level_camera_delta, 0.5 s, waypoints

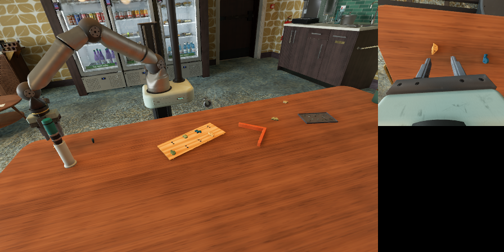R -674 455 728, 1 100 1, 92 -1 39, 50. Base. Camera 522, -4 53 85, 100 8 0

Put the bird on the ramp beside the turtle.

R485501493499502501500
